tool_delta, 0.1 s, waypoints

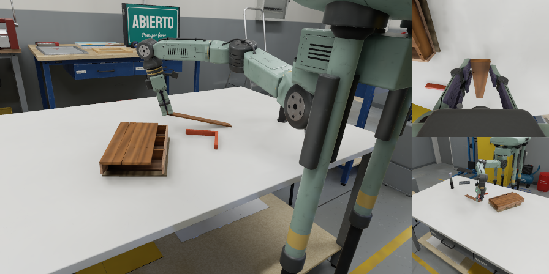R -143 375 1128, 27 96 6, -21 0 98, 37. Base. Camera 460, 2 40 92, 100 -5 0

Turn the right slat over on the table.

R509500539500500500499 B500500500
